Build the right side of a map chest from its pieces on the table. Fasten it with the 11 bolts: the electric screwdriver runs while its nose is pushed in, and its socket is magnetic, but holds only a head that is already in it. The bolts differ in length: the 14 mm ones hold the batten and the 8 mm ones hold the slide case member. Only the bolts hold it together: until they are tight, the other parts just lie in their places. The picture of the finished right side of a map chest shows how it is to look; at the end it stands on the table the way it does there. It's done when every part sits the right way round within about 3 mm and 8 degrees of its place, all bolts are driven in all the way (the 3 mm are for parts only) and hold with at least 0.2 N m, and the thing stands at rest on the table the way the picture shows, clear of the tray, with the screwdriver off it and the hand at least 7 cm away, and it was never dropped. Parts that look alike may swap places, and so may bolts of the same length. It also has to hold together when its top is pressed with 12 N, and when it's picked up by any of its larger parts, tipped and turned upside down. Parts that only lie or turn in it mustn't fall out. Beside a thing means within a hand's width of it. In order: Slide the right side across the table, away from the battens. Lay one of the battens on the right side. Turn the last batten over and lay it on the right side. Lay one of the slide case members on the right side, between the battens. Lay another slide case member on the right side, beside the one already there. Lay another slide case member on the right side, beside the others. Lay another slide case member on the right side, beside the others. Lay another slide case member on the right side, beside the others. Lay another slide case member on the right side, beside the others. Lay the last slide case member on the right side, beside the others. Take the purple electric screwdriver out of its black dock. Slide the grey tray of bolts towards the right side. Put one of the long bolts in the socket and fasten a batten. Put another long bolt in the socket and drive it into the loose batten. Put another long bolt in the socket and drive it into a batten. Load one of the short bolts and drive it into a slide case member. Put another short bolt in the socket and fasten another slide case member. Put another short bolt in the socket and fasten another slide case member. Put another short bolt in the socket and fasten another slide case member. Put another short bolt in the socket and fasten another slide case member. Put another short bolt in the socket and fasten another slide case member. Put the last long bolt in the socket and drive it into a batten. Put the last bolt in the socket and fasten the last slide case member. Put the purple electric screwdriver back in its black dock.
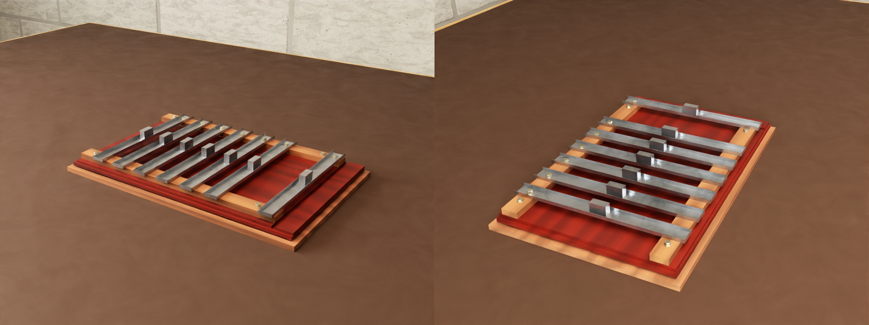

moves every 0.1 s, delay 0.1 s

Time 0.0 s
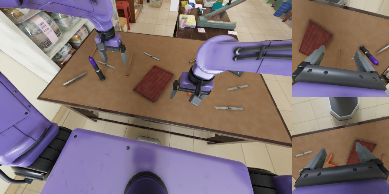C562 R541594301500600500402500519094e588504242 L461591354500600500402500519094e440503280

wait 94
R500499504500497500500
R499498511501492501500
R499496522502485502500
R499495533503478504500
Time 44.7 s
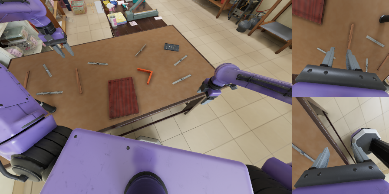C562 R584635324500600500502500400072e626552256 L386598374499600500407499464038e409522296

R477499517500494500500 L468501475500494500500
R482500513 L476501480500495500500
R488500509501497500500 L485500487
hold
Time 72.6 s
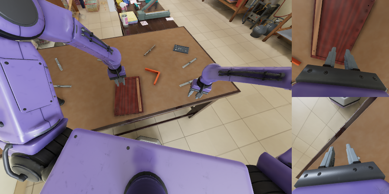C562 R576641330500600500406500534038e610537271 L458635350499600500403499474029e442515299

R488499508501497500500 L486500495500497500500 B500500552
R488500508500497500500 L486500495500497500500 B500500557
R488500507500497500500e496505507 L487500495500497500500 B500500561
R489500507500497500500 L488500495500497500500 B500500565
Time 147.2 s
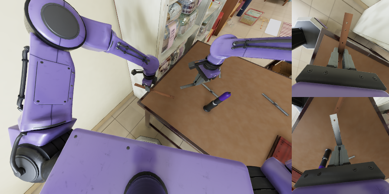C562 R572610334500600501471499596007e599518263 L505640343499600500540500592018e452530311

R512465491499498499500 L501500500
R508475494
R504486497
hold
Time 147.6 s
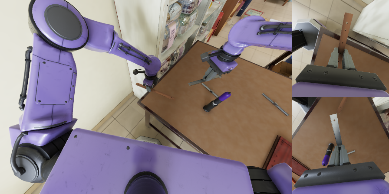C562 R576597330500600500469500595007e601515255 L506640343499600501543500590018e452530311

hold
hold
hold
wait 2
B500500501
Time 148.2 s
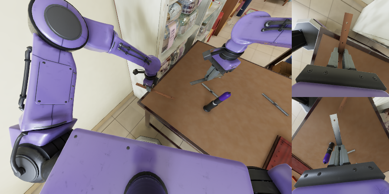C562 R577596330500600500469500595007e601515254 L506640343499600501543500590018e452530311

R499500501 L498500500 B500500505
R495500503500499500500 L494500500500499500500 B500500514
R489499507500497500500 L488500500500497500500 B500500524
R482499511500495500500 L481500501500496499500 B500500534
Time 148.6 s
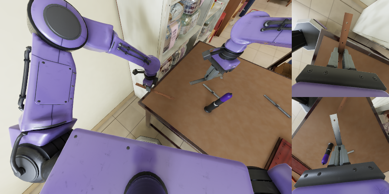C562 R576596331500600500468500595007e600515254 L505640343499600501542500591018e452530311

R479499514500495500500e492503516 L477500501499495499500 B500500543
R478500515500495500500 L476500500499495500500 B500500551
R478500514500495500500 L477500500500494500500 B500500559
R479500512501495500500 L479500499500495500500 B500500565
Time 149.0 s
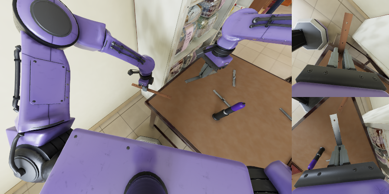C562 R570596335500600499463501593007e599515257 L499640343500600500537500593018e450528311

R481499511501495500500 L480499500500495500500 B500500572
R482499509501495500500 L481500499500496500500 B500500577
R484499509500496500500 L483500499500496500500 B500500581
R486500507500497500500 L486500499500497500500 B500500584
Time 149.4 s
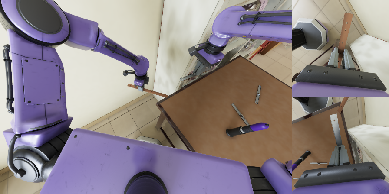C562 R564596338501600500458500591007e595516261 L493640343500600500532500595018e447526311

R488500505500497501500 L489499499500497500500 B500500586
R491500504 L491499499 B500500588
R494499503 L493499499500498500500 B500500587
L496500499 B500500586
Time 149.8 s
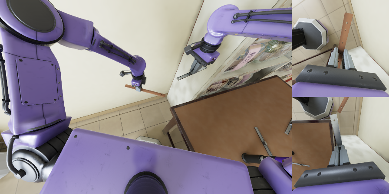C562 R561596340500600500455500589007e593516263 L489640343500600500529500596018e444525310

R500500500 L500500499 B500500583
R503500498 L503500500500501501500 B500500580
R506500496500501500500 L506499500 B500500576
R508499495500502500500 L509499500500502500500 B500500570
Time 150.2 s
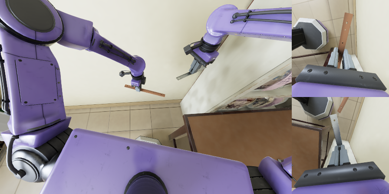C562 R561596340500600500455500589007e593516264 L489640343499600500529500596018e444525310

R511499493500503500500 L511500500500503500500 B500500563
R514499492500503500500 L514500500500504500500 B500500556
R516500491500504500500e512500489 L517500500500504500500 B500500548
R518500489500504500500 L519499500500504500500 B500500539
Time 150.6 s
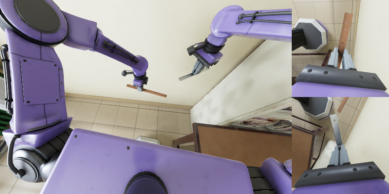C562 R564596338500600500457500591007e594515263 L492640343499600500532500595018e445526310

R520500488500505500500 L521499500500505500500 B500500530
R522500487500505500500 L523500500500505500500 B500500520
R522500486500506500500 L524500500500506500500 B500500511
R522500485500506500500 L524500499500505500500
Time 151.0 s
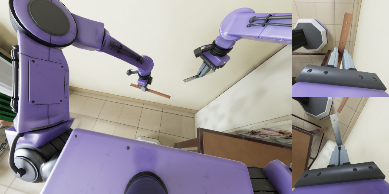C562 R570596335500600500462500593007e597515260 L499640343499600500537501593018e448527310

R520500486500505500500e512500484 L522499499501505500500
R516500488500504500500 L517500499501504500500
R510499492 L511500499
hold
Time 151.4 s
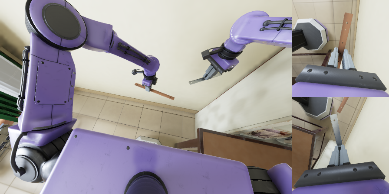C562 R576596331499600501468499595007e601515255 L505640343499600500542500591018e452529311

R502500498499501499500 L502500500
hold
R500500500
R500500501500500500500
